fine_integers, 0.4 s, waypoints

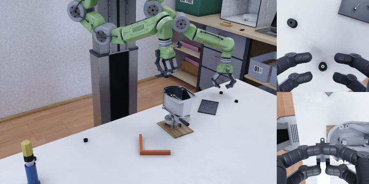R 369 3 1018, 1 14 -99, 100 -7 0, 0, tips 18 -7 130, 18 4 130, -18 10 128, -18 -10 129. L 347 465 807, 16 -14 -98, -64 -77 1, 34, tips 18 25 131, 18 -25 130, -18 -25 130, -18 25 130. Base. Camera 1395 -890 1597, -73 52 -45, 57 82 1
36862,293,101803,-22261,-20715,-1554,0,1842,-665,13005,1842,410,13000,-1842,1027,12842,-1842,-1010,12850,34741,46455,80728,28653,-10401,3060,3391,1842,2489,13054,1842,-2502,13037,-1842,-2502,13037,-1842,2503,13036,0,0,0

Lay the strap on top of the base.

42695,1863,97330,-22275,-20697,-1557,0,1842,-60,12593,1842,-545,12396,-1842,373,12508,-1842,-361,12520,34786,46469,80693,28653,-10396,3055,3380,1842,2474,13099,1842,-2474,13058,-1842,-2474,13059,-1842,2476,13058,1,2,0
